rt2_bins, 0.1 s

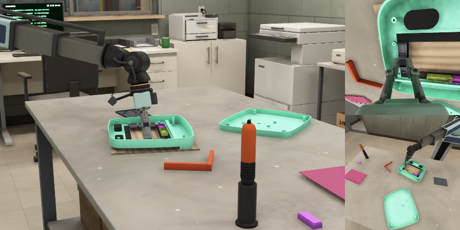R 599 -543 45, 6 -18 -98, 29 95 -15, 19. Base. Camera 70 -1980 473, 38 89 -23, 92 -40 -1

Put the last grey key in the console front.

0 128 128 127 128 128 128 214 128 128 128
